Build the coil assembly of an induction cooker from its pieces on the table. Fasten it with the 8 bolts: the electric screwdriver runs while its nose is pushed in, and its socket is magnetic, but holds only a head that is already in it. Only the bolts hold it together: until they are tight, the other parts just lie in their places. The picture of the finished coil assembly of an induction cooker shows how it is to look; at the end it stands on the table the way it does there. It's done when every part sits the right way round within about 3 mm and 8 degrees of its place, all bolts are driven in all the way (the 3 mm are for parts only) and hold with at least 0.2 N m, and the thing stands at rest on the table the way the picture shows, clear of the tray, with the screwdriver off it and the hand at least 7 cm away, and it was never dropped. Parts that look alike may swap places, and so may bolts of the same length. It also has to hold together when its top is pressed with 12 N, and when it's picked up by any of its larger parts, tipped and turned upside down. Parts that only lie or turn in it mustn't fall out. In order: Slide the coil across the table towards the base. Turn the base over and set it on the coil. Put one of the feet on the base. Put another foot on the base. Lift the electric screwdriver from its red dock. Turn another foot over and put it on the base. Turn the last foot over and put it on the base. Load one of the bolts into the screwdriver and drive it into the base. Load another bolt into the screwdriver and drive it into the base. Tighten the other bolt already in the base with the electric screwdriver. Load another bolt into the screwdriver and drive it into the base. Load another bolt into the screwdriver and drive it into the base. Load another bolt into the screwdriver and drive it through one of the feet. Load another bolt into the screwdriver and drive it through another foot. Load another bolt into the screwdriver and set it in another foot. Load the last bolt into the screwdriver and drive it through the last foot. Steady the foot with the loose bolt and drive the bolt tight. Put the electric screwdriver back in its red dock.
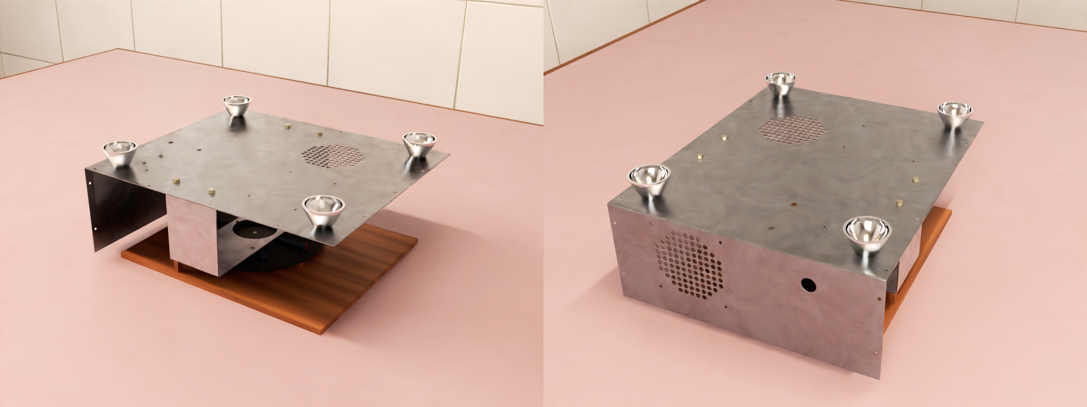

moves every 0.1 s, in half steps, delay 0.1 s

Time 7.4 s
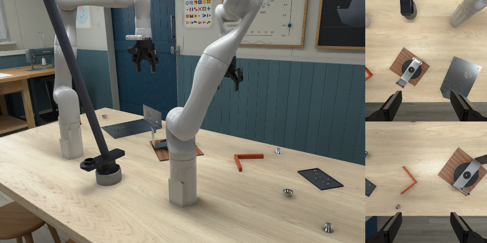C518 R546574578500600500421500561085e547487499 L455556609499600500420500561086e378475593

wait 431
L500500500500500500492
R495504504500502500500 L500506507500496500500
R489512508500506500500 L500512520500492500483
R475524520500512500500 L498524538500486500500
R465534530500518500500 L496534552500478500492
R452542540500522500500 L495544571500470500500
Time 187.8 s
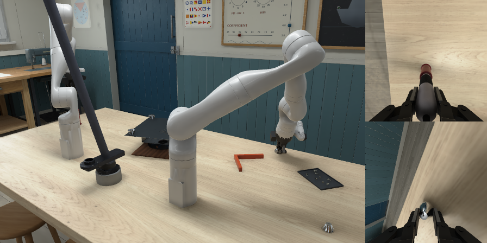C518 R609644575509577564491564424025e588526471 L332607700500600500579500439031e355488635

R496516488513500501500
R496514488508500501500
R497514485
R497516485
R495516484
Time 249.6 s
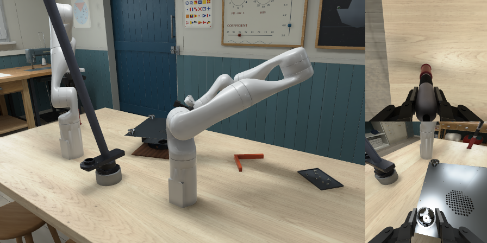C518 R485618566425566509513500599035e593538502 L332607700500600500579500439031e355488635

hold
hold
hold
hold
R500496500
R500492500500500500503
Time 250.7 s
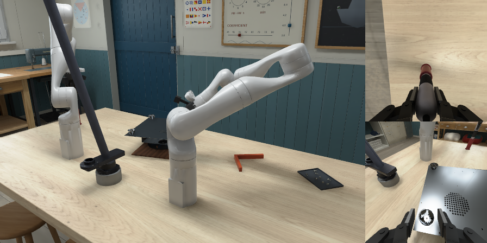C518 R488611565427567510516503599040e591532498 L332607700500600500579500439031e355488635

R563488474475524493496
R581496468469530491500
R592504463463534490495
R598508461462538488500
R598508461463538487496e462448448
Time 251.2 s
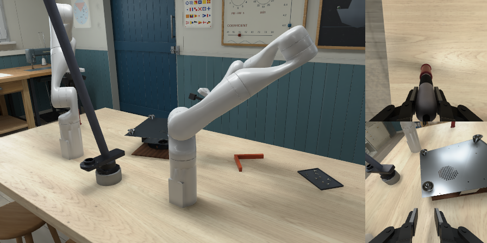C518 R509610557436576509545527585032e584517481 L332607700500600500579500439031e355488635

R601506462465540486500
R602506460465540486496
R601504462468542486500
R601504462469542485495
R601504462469544485500
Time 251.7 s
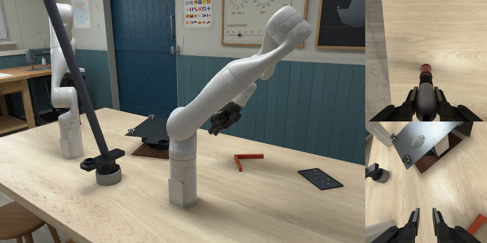C518 R536611546449585507576541551021e572505471 L332607700500600500579500439031e355488635

R602506460472544486496
R603508462474546484500
R602508463474546484495e474480499
R597508464477546485500
R595510461478548484500
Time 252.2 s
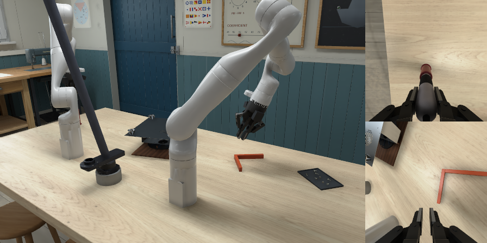C518 R563613536463593505593537504012e565498470 L332607700500600500579500439031e355488635

R596506462481548484500
R597504464481548484500
R599504463483548483500
R597504464484548482500
R598504461487550482500e499498506
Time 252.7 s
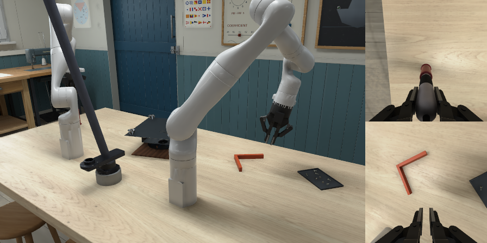C518 R589614525478598503588521457012e562495472 L332607700500600500579500439031e355488635

R598502461488550484500
R601502459490550483500
R600502464491550481500
R591504469493546483500
R578506471495540486500
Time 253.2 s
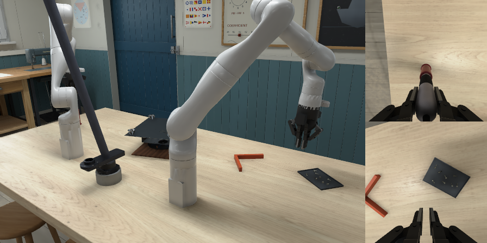C518 R615615515494600501561505421012e564497475 L332607700500600500579500439031e355488635

R556504479497530490500
R537502486499520491500
R520502493498510494500
hold
R501500502
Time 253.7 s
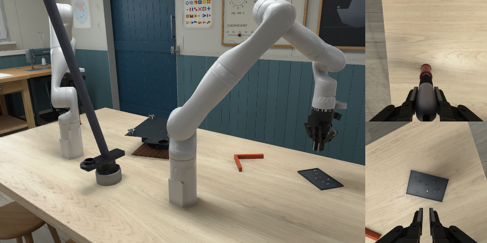C518 R624615511500600500546500411012e565498476 L332607700500600500579500439031e355488635

R500500503500500500500e503502493
hold
hold
R499500498
hold
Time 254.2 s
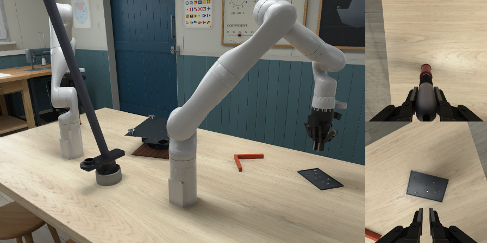C518 R624615511500600500546500411012e565498475 L332607700500600500579500439031e355488635

hold
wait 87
R500502500500498500500
R503504500500492500500
R506508498500482500500
R509512496500470500500
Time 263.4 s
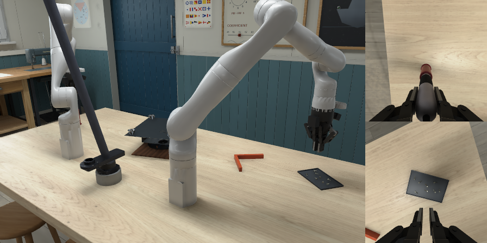C518 R625616511500600500552500415012e566499475 L332607700500600500579500439031e355488635

R514516495500458500500
R516518495500450500500
R518520494500444500500
R520522493500442500500
R521522495500444500500
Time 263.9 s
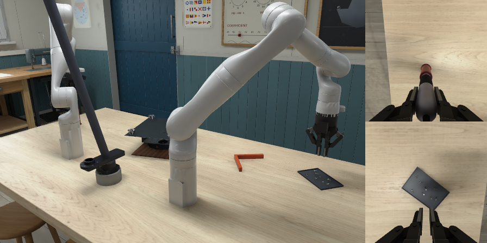C518 R630622509500600500588500452012e572505471 L332607700500600500579500439031e355488635

R519522496500444500500
R516522495500444500500e524532475
R517524493500444500500
R517522493502444499500
R516522495502444499500
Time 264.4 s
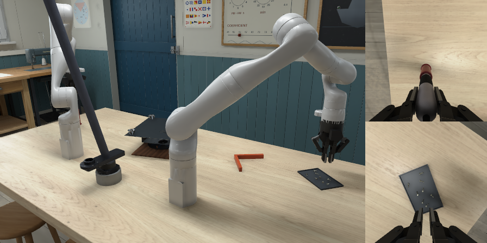C518 R634627508500600500600500498012e578513465 L332607700500600500579500439031e355488635

R518524497500446500500
R518524494500446500500
R519524491500448500500
R515526494500456500500
R512530499500466500500
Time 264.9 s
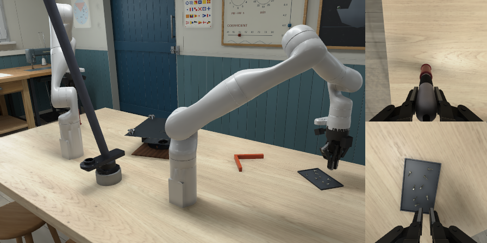C518 R639633507500600500590500545012e583521461 L332607700500600500579500439031e355488635

R507532500500480500500
R504526502500490500496
R501518502
R501510502
hold
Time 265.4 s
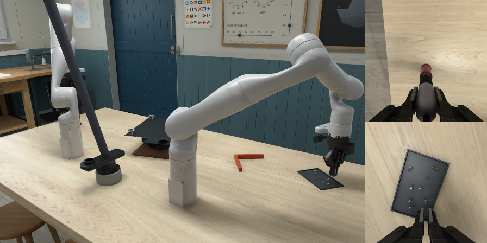C518 R640639507500600500585500553007e586525461 L332607700500600500579500439031e355488635

R498502501
hold
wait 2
R500500500500498500500
hold
hold
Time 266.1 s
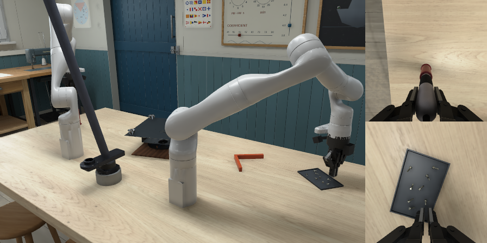C518 R640640507500600500584500554007e586525461 L332607700500600500579500439031e355488635

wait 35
R500502500
R500506500
R497514500
R497520500500498500500
R498524501500496500500
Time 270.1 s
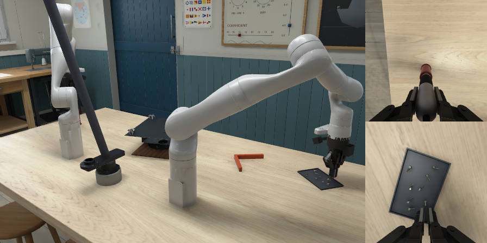C518 R640642507500600500584500554007e587526461 L332607700500600500579500439031e355488635

R500522500e508516497
R500518500
R500512497
R502512499
hold
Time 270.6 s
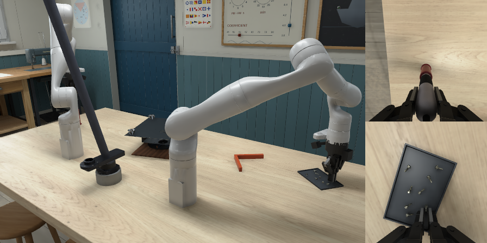C518 R640646507500600500583500556006e588528460 L332607700500600500579500439031e355488635

hold
hold
R500508497
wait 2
R499506498
hold
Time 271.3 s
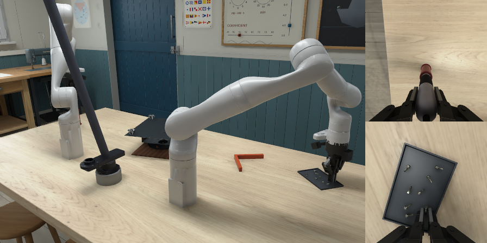C518 R640646507500600500583500555006e588528460 L332607700500600500579500439031e355488635

R500504497
hold
hold
hold
hold
R500504497500500500493
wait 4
